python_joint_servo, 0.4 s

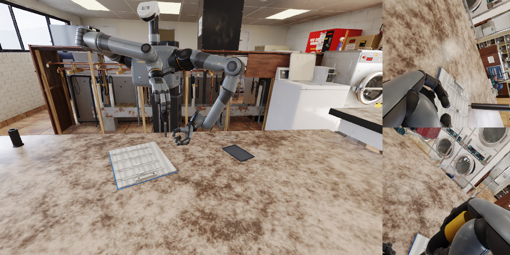R joints 103 22 -84 92 -112 59 -112, 441 219 1021, 2 4 -100, 83 56 4, 27, tips 17 27 123, 26 71 125, 6 69 124, -14 42 56. L joints 45 84 -121 113 -80 -62 -84, 391 237 853, 65 -76 5, -63 -50 59, 1, tips 17 -34 108, 25 -59 109, 6 -44 75, -13 -40 66. Torso joints 667. Base. Camera 1150 526 1245, -90 -23 -38, -26 97 2
right.servo_j([1.798, 0.390, -1.460, 1.604, -1.954, 1.028, -1.956])
right.gripper.move(0.027)
right.move_thumb(0.017, 0.027, 0.123)
right.move_index(0.026, 0.071, 0.125)
right.move_middle(0.006, 0.069, 0.124)
right.move_ring(-0.014, 0.042, 0.056)
left.servo_j([0.781, 1.463, -2.112, 1.971, -1.390, -1.077, -1.461])
left.gripper.move(0.001)
left.move_thumb(0.017, -0.034, 0.108)
left.move_index(0.025, -0.059, 0.109)
left.move_middle(0.006, -0.044, 0.075)
left.move_ring(-0.013, -0.040, 0.066)
torso.move(0.667)
base.move(0.000, 0.000, 0.000)

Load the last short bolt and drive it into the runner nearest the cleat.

right.servo_j([1.701, 0.294, -1.505, 1.311, -1.928, 0.903, -2.168])
right.gripper.move(0.011)
right.move_thumb(0.021, 0.060, 0.110)
right.move_index(0.026, 0.053, 0.120)
right.move_middle(0.005, 0.053, 0.117)
right.move_ring(-0.013, 0.042, 0.056)
left.servo_j([0.780, 1.464, -2.112, 1.972, -1.392, -1.079, -1.461])
